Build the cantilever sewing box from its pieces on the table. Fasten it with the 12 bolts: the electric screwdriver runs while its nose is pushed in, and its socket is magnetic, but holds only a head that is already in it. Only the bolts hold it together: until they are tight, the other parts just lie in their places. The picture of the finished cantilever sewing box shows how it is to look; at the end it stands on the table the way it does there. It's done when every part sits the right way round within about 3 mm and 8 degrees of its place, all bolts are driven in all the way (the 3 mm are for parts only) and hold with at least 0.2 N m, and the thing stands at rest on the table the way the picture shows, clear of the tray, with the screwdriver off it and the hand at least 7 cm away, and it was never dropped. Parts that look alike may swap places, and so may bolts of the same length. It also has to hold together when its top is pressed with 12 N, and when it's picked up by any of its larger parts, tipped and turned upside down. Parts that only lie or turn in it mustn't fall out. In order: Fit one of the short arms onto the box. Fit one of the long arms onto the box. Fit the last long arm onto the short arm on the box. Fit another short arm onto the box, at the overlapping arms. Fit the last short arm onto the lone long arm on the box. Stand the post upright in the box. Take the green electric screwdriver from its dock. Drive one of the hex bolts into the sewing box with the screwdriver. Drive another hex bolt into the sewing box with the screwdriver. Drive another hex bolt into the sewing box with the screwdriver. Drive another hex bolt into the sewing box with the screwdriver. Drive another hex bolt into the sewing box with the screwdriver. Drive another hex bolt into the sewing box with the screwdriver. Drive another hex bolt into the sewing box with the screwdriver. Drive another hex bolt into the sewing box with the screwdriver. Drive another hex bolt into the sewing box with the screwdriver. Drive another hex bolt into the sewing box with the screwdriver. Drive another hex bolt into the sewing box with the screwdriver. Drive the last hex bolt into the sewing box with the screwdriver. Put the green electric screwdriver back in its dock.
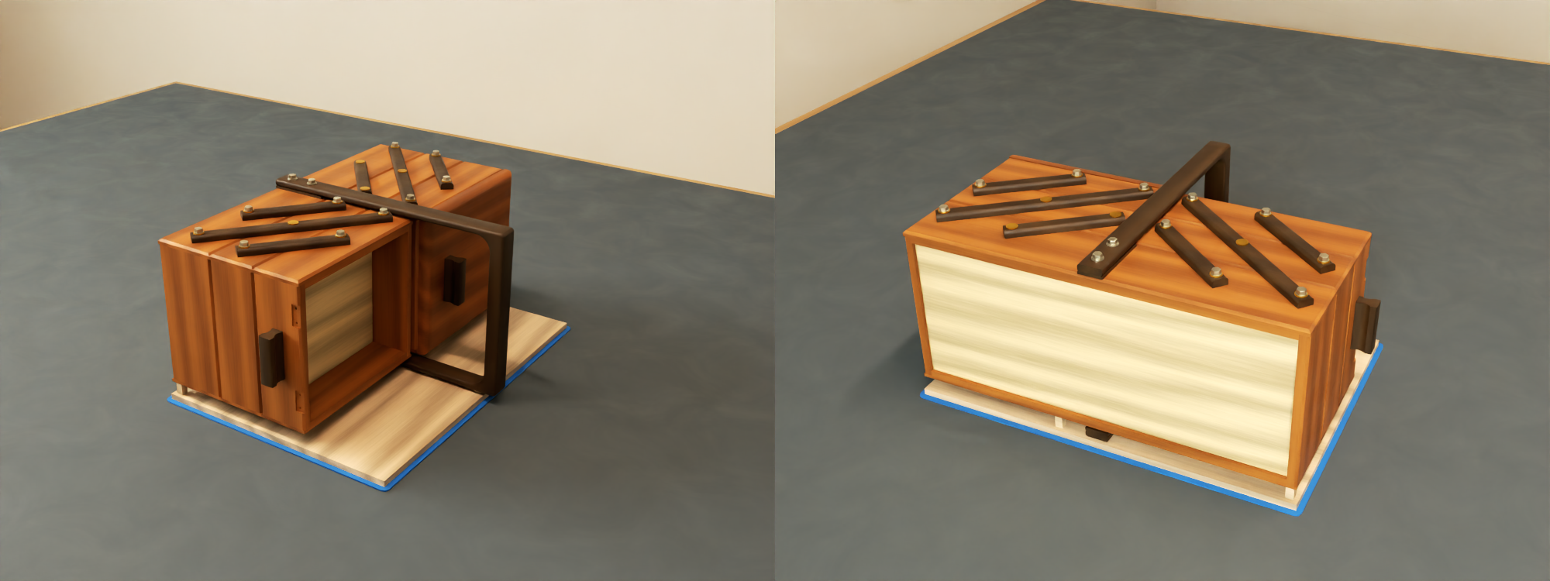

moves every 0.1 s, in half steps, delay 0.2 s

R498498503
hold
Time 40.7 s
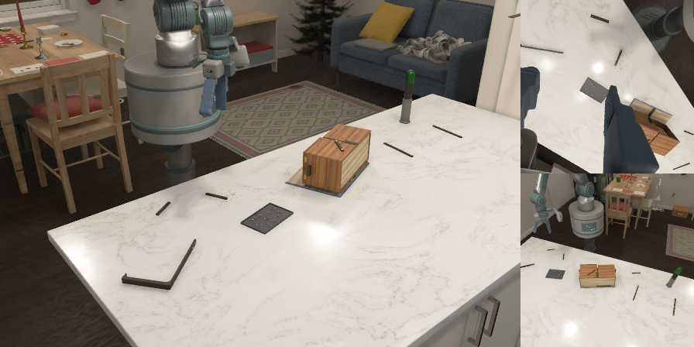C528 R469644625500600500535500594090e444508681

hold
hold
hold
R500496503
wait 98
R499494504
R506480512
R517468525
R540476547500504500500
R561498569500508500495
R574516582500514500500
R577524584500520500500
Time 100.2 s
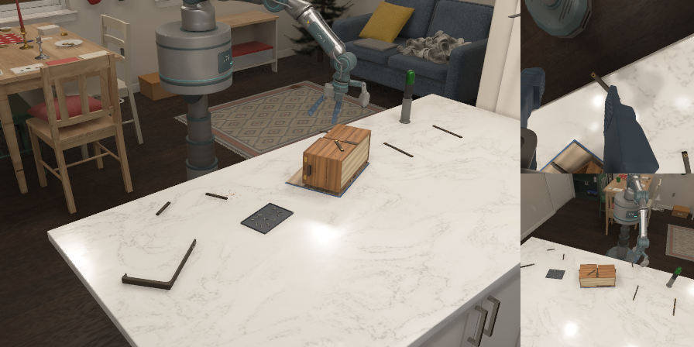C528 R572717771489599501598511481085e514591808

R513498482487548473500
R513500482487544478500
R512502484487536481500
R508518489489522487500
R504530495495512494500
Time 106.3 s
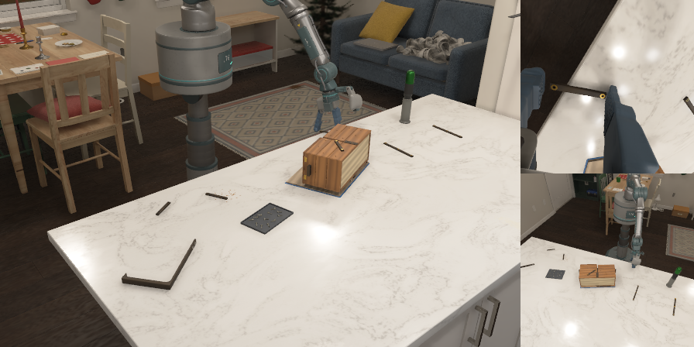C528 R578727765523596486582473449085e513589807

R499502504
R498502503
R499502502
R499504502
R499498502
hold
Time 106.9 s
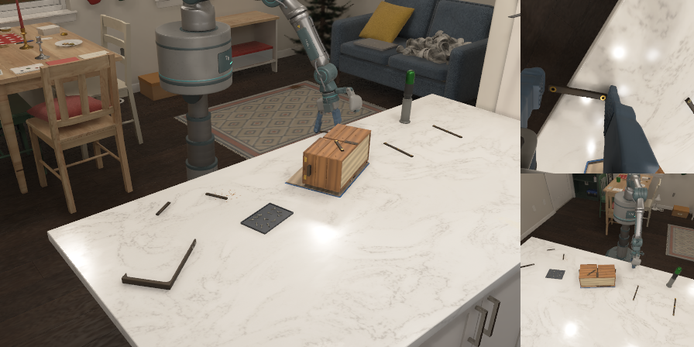C528 R578728766523596486582473449085e513590807

hold
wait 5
R503496500
R508496496
R513496492
R513496492
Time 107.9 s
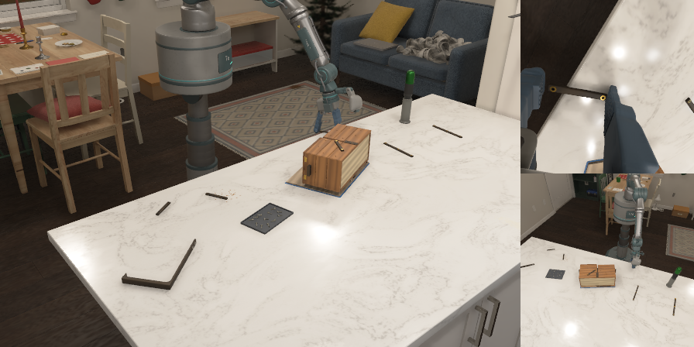C528 R578727765523596486582473449085e513591807

R514494491
R513494492
R504494498502500504500
R494496505506500509503
R490496507
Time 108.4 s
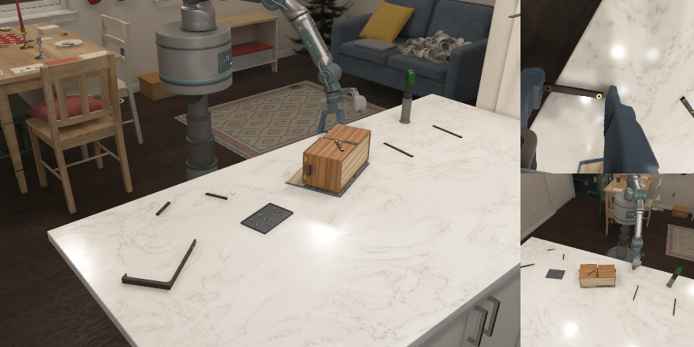C528 R582727763522596486582474449085e513594807

R494496505502500504495
hold
hold
R498498503500500500505
R499498502500500500497
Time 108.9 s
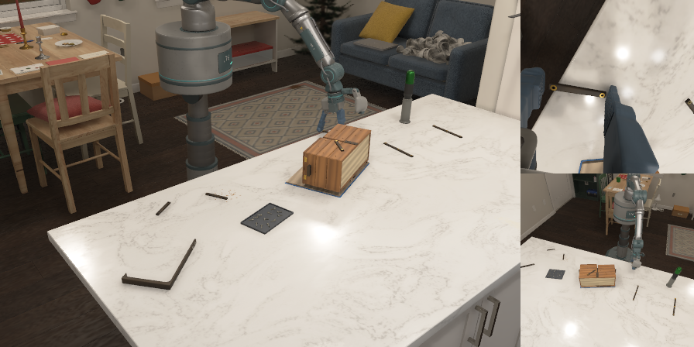C528 R581727764518598488583479448080e513595807

hold
R499496502500500500493
hold
hold
hold
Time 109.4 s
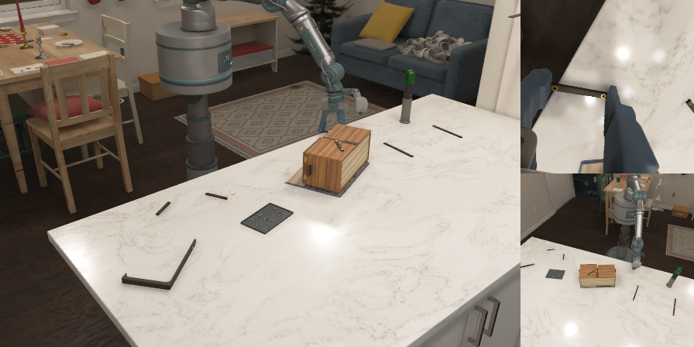C528 R581727764517598489583479448078e513595807

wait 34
R498484503
R496472502
R498460503
R498460503500500500500
R500470503
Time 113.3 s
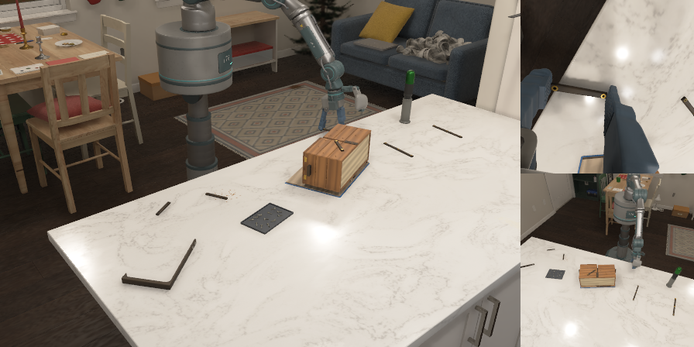C528 R581723764518598489583479448078e513590807

hold
hold
hold
hold
hold
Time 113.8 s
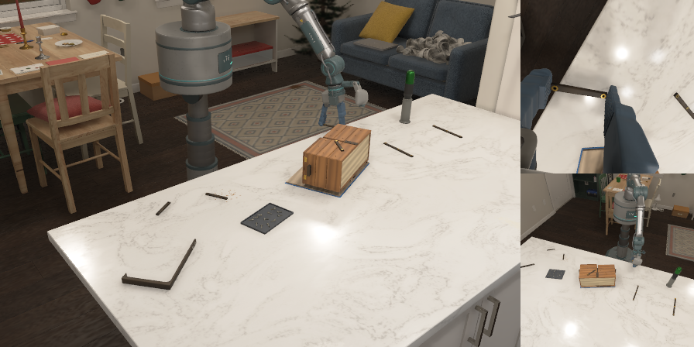C528 R581720764518598489583479448078e513588807

hold
B504501500
B511503500
B519505500
B527508500
B535510500
R499496502 B542511500
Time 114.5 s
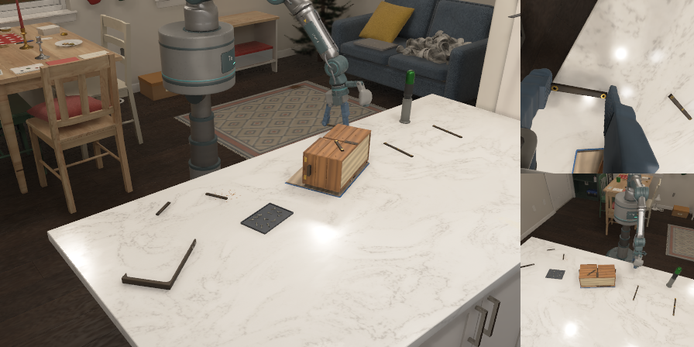C528 R588720763518598489583479448078e520588806

B548513499
B553515499
B558516500
B561517500
B564517500
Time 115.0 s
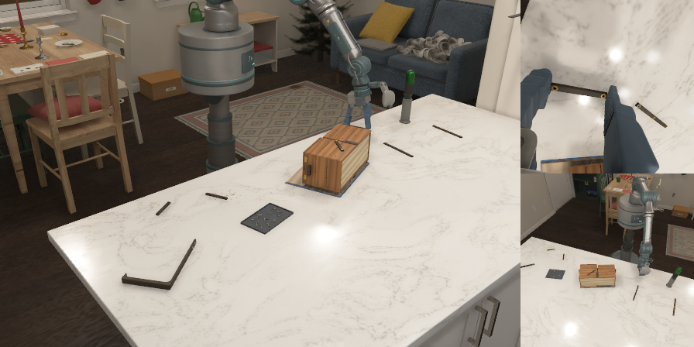C528 R613720761518598489583479448078e545588804

B565518499
B566518500
B565518500
B563517500
B559516499
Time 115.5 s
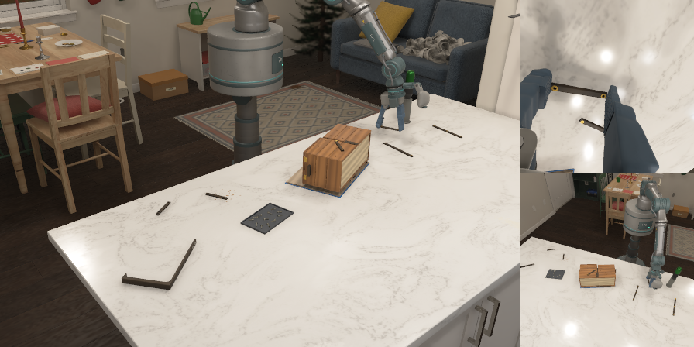C528 R647720757518598488583479448078e579587800

B556515500
B551514500
B545513500
B538511499
B531509500
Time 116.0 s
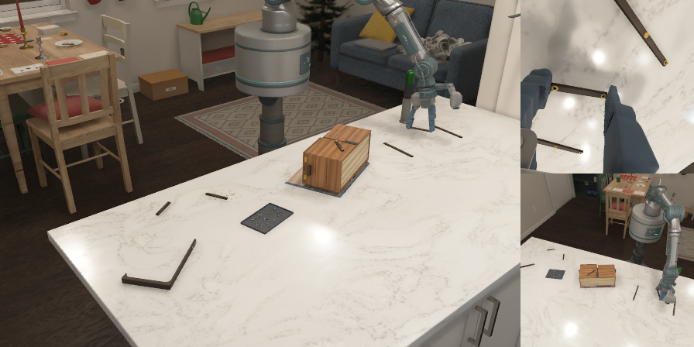C528 R675720754517598489583479448078e607587798

B523506500
B515504500
hold
hold
hold
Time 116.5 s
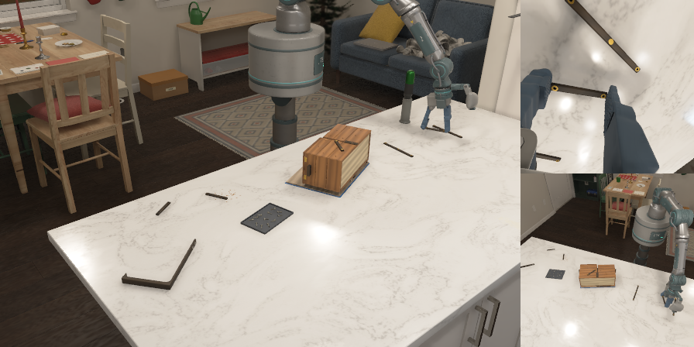C528 R686720753518598488583479448078e617587796

hold
hold
hold
hold
hold
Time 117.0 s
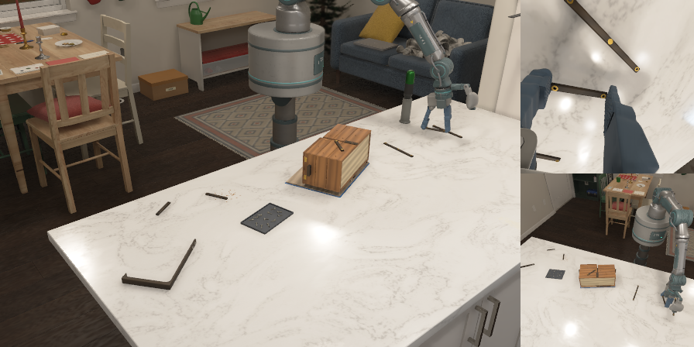C528 R685720753518598489583479448078e617588796

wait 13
R490486497
R479474492500500503500
R458462479502498504500
R441458472502494507500
R428458467502486507500
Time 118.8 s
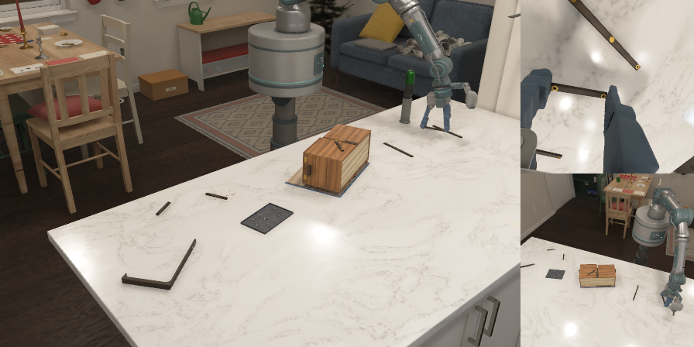C528 R683717752517598489583480448078e616583795

R425460467503478510500
R424464469503474510500
R422466470503472510500
R420466471504472508500
R419466468504472508500
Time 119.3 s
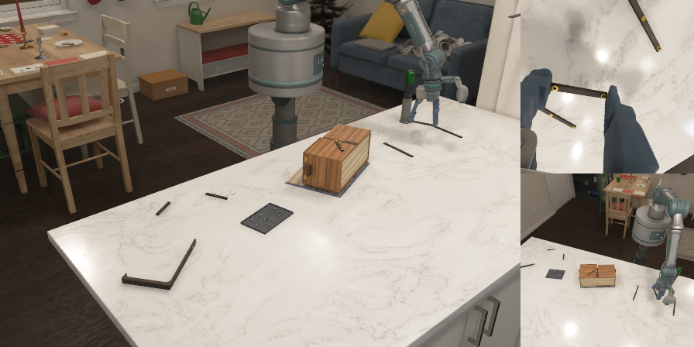C528 R665708743512599493591486462078e607570787

R419466465504472505500
R416468466505472504500
R415468467505472504500
R416468468503472502500
R416468468503474502500
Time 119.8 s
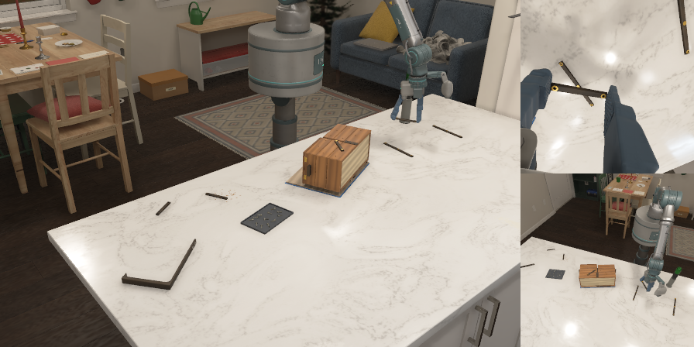C528 R644700734509600499599491485078e595561779

R416468468503474500500
R415468467504474498500
R415466467502474497500
R413466466501476498500
R415468467501476498500
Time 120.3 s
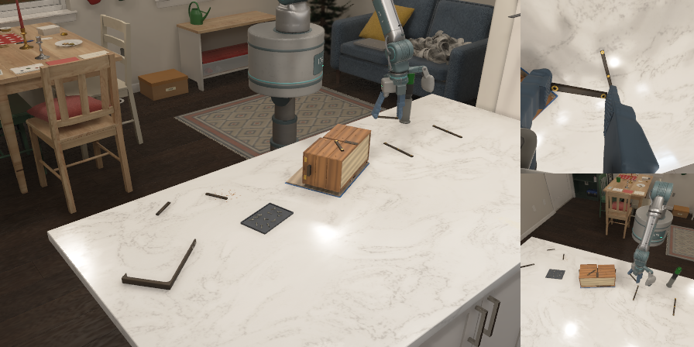C528 R623692726510599504599490509078e582553773

R415472467501476496500
R413474466499476494500
R411476462499478494500
R412478461499480494500
R415486460498486496500
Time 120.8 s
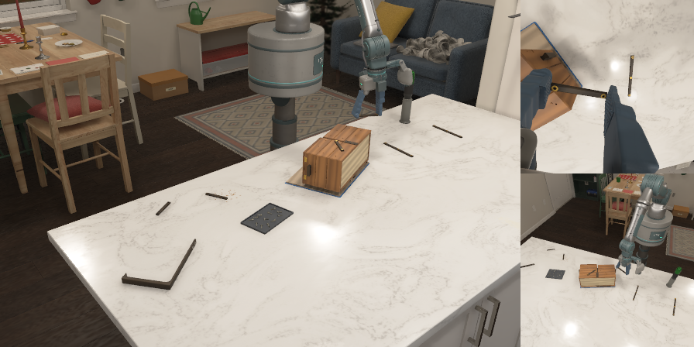C528 R602686716513599507594486530078e567548768

R421498462497494498500
R441512472
R463526483500502500500
R483522493500502500500
hold
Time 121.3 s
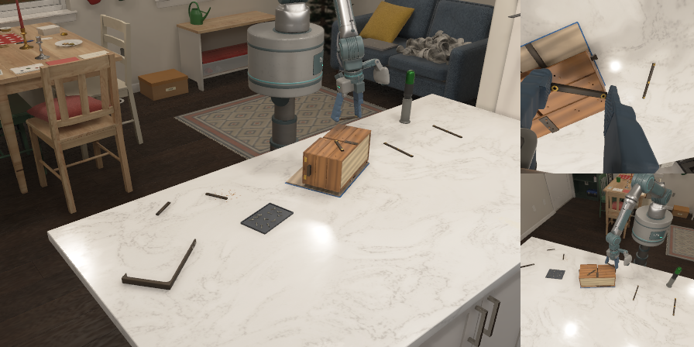C528 R584685707515599507591483537078e556551763

R499496502
hold
hold
hold
hold
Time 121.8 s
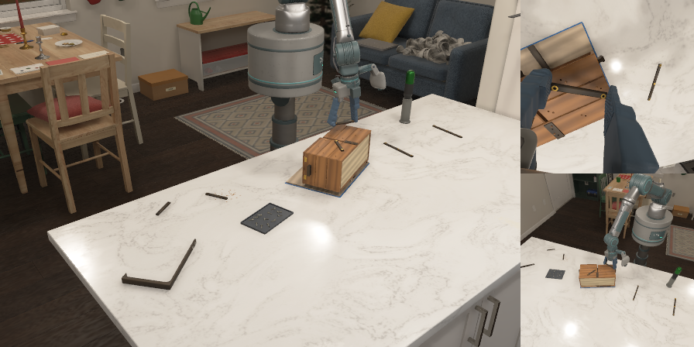C528 R582688706515599507592483536078e556552762

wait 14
R498502503499500502500
R498510503
R498516503498502503500
R498516503
R498514503
R498510503499500502500
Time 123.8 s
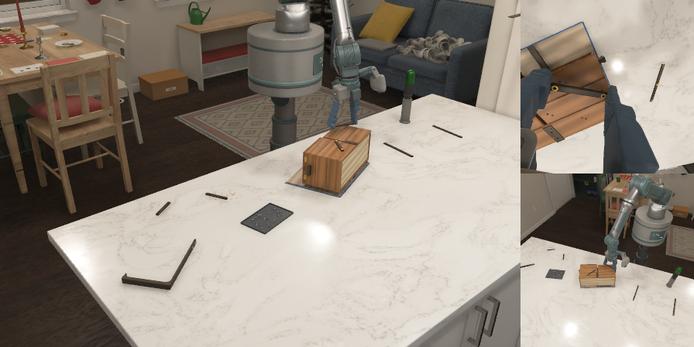C528 R582691706514599506592485536078e556554761

R499504502
R499500502
hold
hold
hold
hold
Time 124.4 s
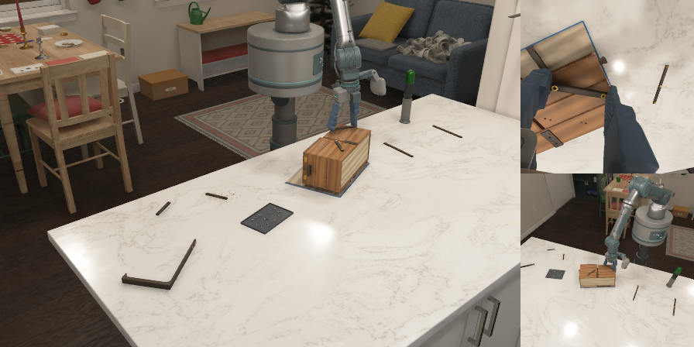C528 R582693706513599505592486536078e557555761

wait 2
R500500503
R500502503
R498502503
R498500503
R498502503
hold
R498500503
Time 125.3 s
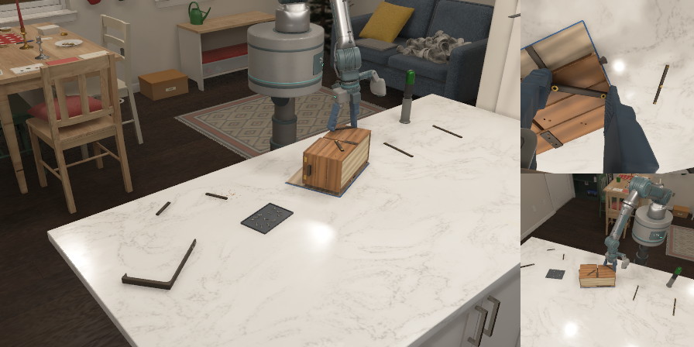C528 R582694706513599505592486536078e557556761

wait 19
R498500503500500500514
R498500503500500500507
hold
hold
hold
R500498503
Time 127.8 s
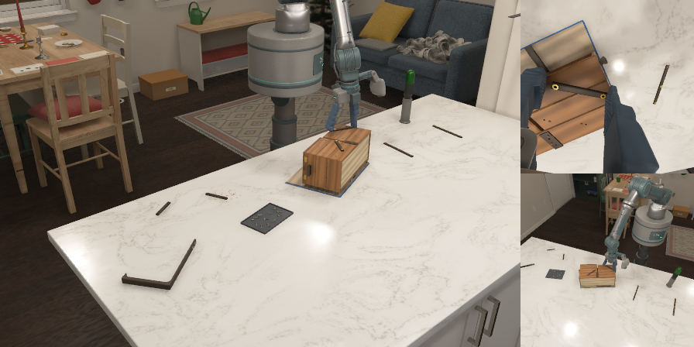C528 R582694706513599505592486536085e557556761

hold
R502494504
R500490503
R500472503
R498450503
R499448502
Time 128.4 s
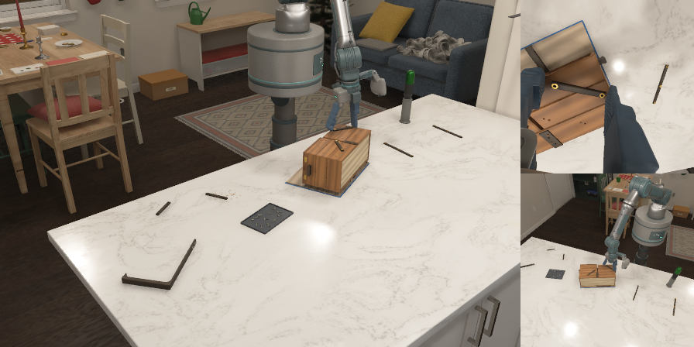C528 R582692706513599506592486536085e557554761

hold
hold
R499498502
hold
hold
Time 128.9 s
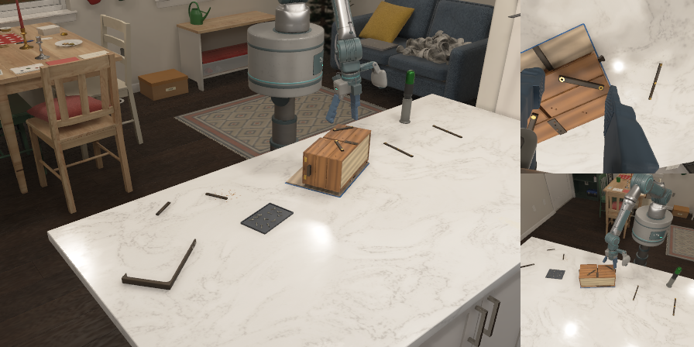C528 R582686706513599505592486536085e556550763

R499498504
hold
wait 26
R494490501500494500500
R488482499500486500500
R482480497499474502500
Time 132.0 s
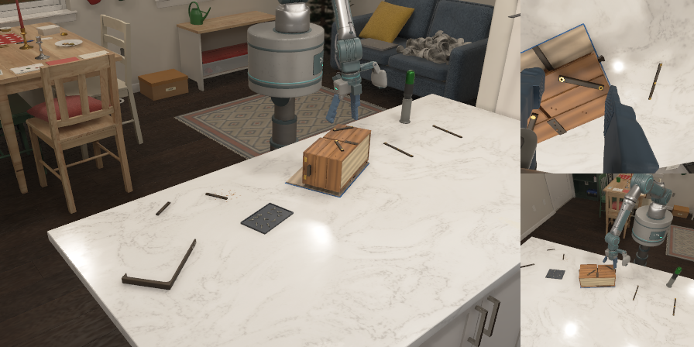C528 R582686706513599505592486536085e556550763

R481486499499462502500
R480494497498450503500
R476498495498442503500
R474500495498438503500
R472500497498438503500
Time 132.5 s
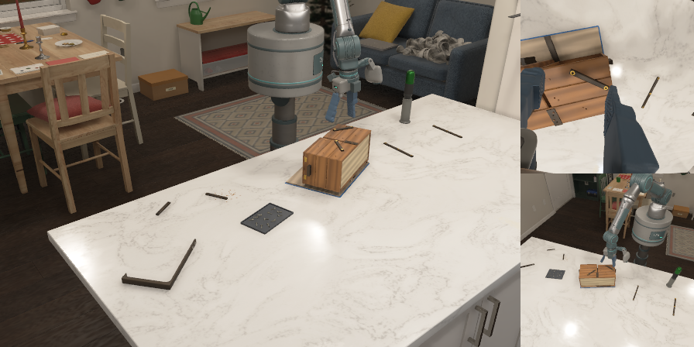C528 R578683705510599508577488563085e555550763

R474502495496436502500
R475502494496436502500
R473502493496436502500
R475502494496438502500
R475504494496438502500
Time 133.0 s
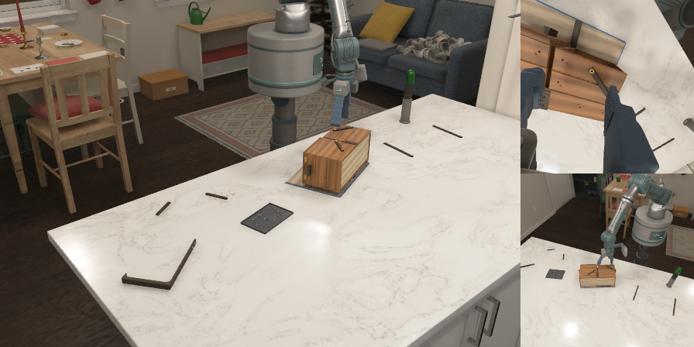C528 R571684703503600509531491594085e553551762

R476506495497438500500
R478508496496442499500
R481508496496450499500
R484514498497462500500
R487522501497476500500
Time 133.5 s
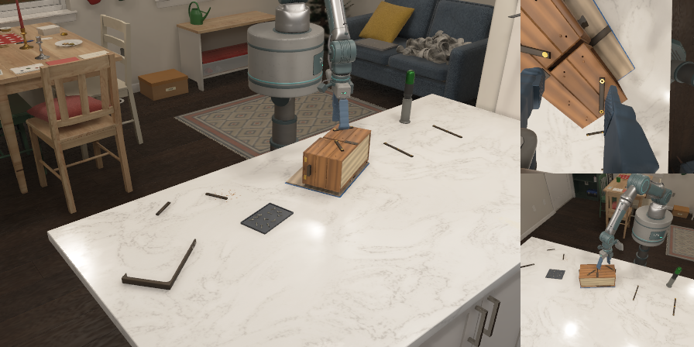C528 R565687701499600506479494597085e552552761

R493522502499488502500
R496510502500496500500
hold
hold
hold
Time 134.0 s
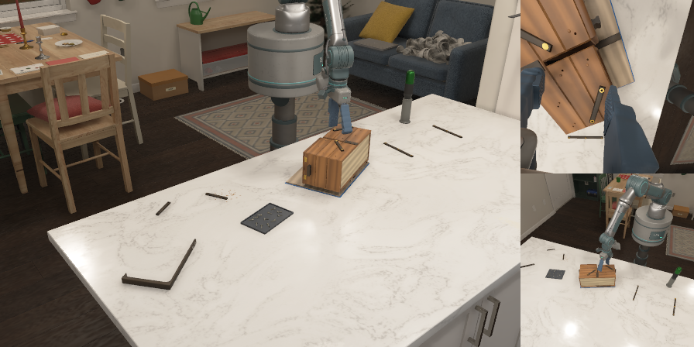C528 R564691700498600505463494593085e551555759

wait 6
R498500503
R498504503
R499508502
R499508502497500500500
R499506502
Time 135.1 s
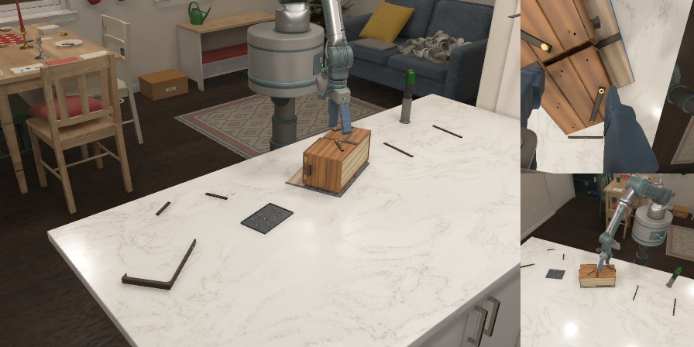C528 R563692701498600505464494593085e551556759

hold
R499498502
hold
R499496502
R500496500
hold
R500496500
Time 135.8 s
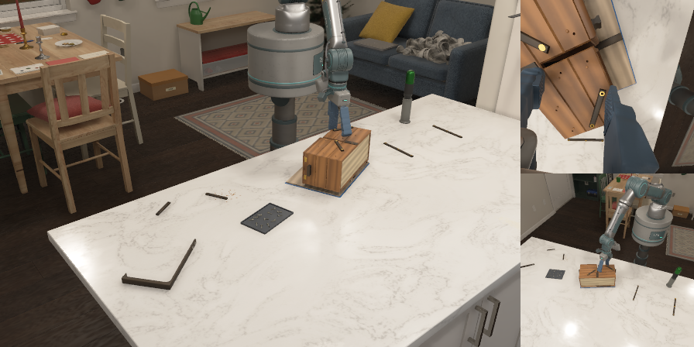C528 R563693700498600504464495593085e551557759

R500496500
hold
R499498502
R499498502
hold
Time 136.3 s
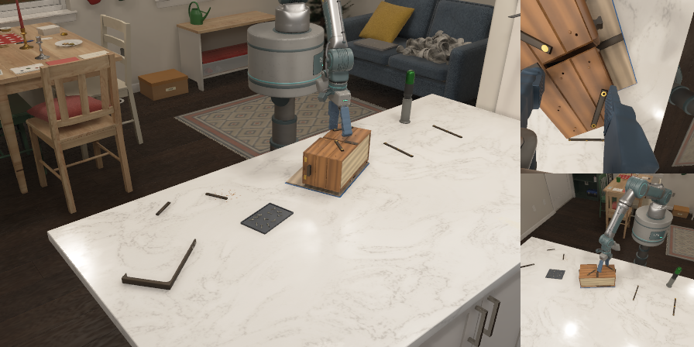C528 R564693700498600504464495593085e552557759

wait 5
R498494506
R498484506
R496472505
R498462503
R496462502
R498474503
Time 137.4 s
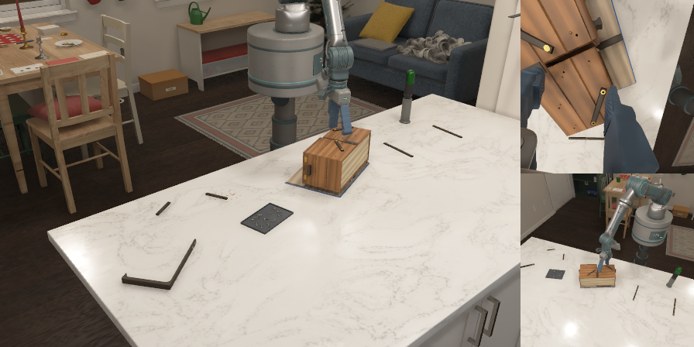C528 R563690700498600504464495593085e551554760

hold
hold
hold
R499496502
hold
hold
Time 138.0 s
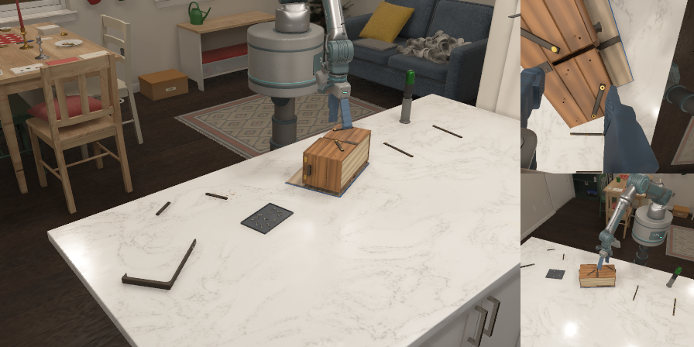C528 R563686700498600504464495593085e551552761

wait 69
R499494504
R505478506
R517458510500502500500
R540444520500510500500
R563444529500520500500
R577450534498532499500
R578456532498544499500
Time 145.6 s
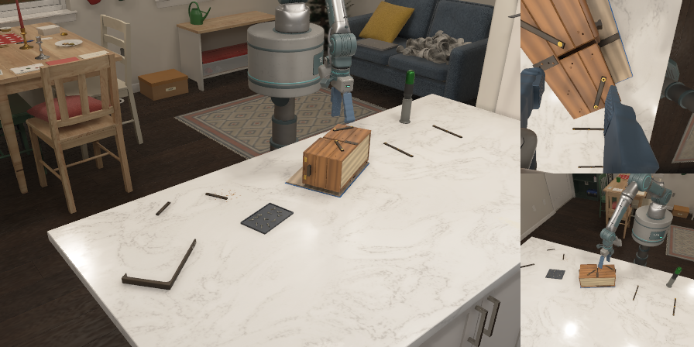C528 R569678702498600504468495595085e554545766

R577460534498554499500
R577460534501558498500
R578460535500560497500
R577464534498562499500
R575462533498562499500
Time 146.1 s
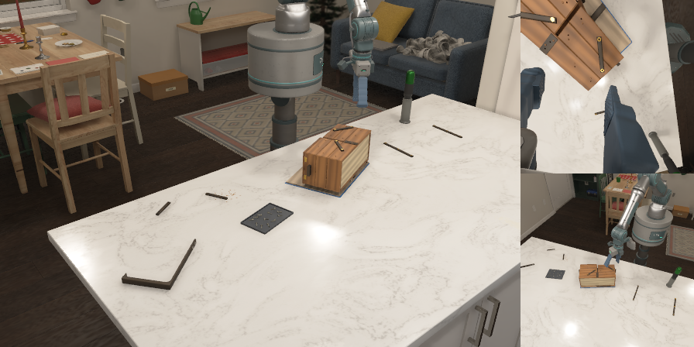C528 R589668710500600503510497599085e564537773

R575460533500560500500
R575462533500560500500
R575466533500560500500
R577470534498560499500
R578468532498560499500
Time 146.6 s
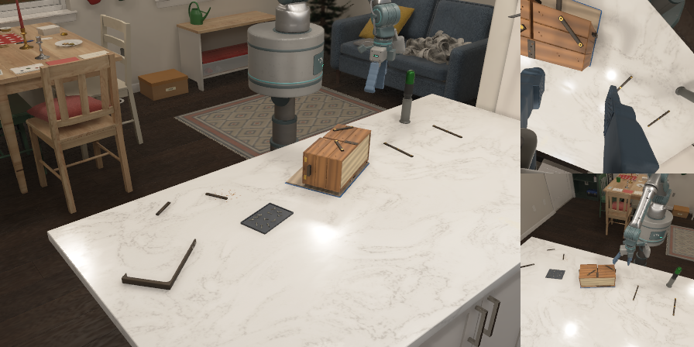C528 R608659718500600502560499580085e572533781

R580466534497560500500
R580466534499558502500
R578466535500558500500
R576466536500560500500
R576468536500560500500
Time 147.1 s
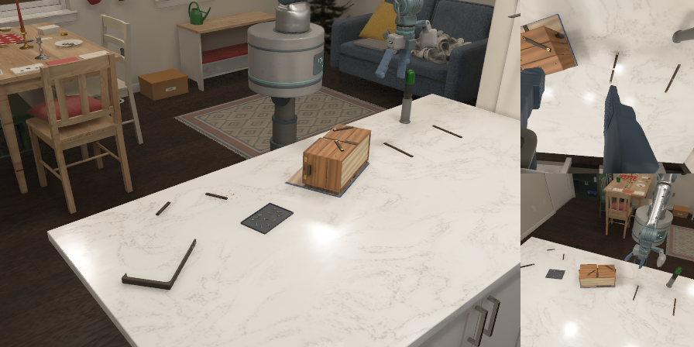C528 R629652726499600500592501539085e581532788

R577472537500560500500
R578472535500562500500
R577470534500562500500
R577468537500562500500
R580468539500562500500
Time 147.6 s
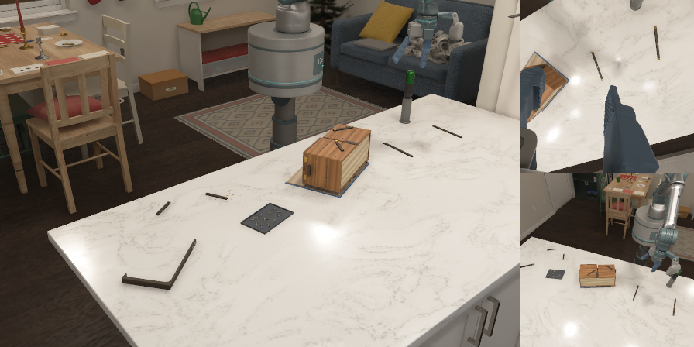C528 R649644734498600500599502486085e590534794

R580468539500562500500
R580470536500560500500
R578470535500556500500
R580470536500552500500
R577468534500542500500
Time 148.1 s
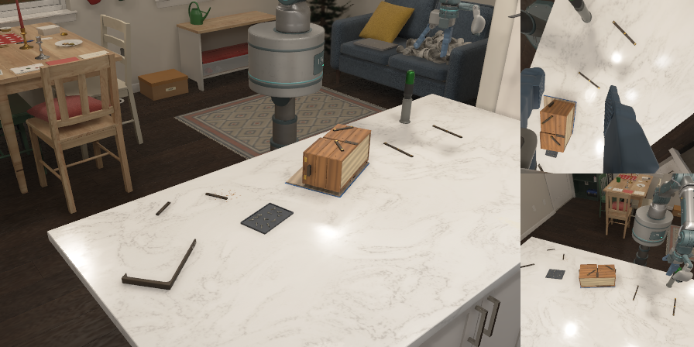C528 R669637742498600501578503437085e600541798

R574468532500532500500
R564472527500518500500
R552480523500510500500
R530490517
hold
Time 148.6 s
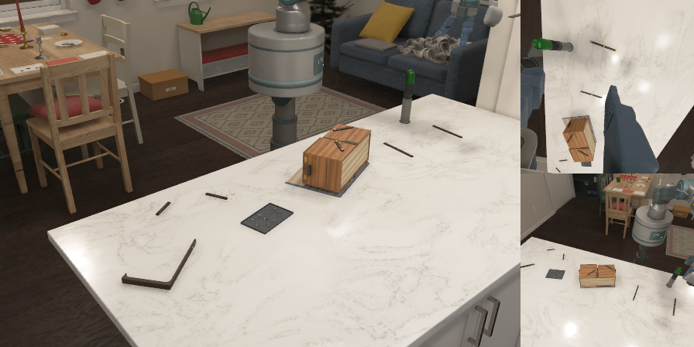C528 R687630749497600502556503417085e610554801

R496496502
hold
hold
hold
hold
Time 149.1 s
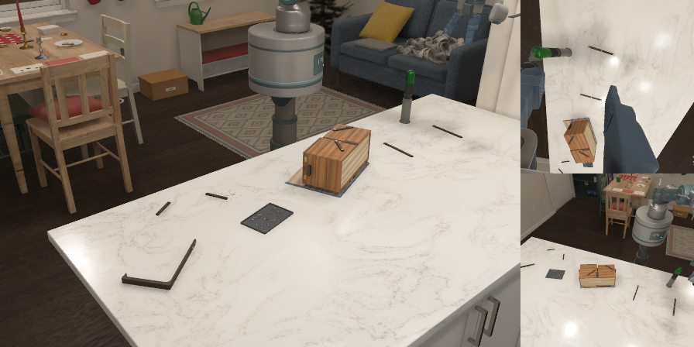C528 R690629750497600502555503417085e611556801

B497496500
B492486500
B485474500
R491496498501500498500 B479462501
B473453501
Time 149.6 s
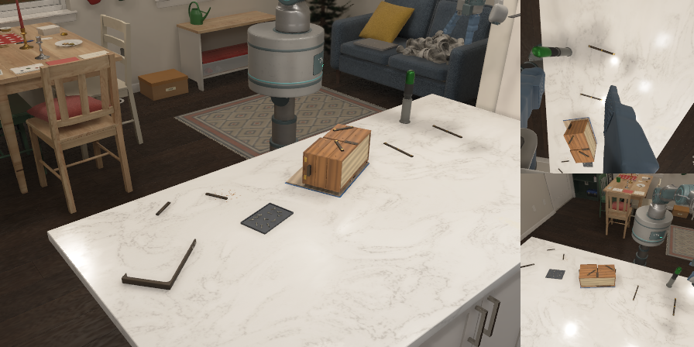C528 R688630749497600502555503417085e606555797

B469447501
B467443501
B466441501
B467443501
B470448500
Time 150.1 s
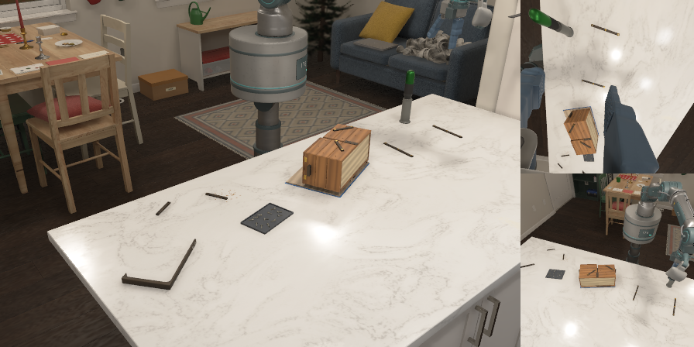C528 R665629731498600502556503417085e583555778

B474455500
B479464500
B486475501
B493488500
hold
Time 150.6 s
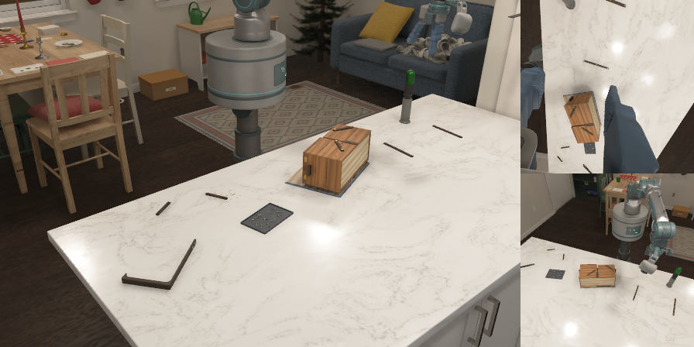C528 R644630714498600503556503417085e565556763

hold
hold
hold
hold
R496496502
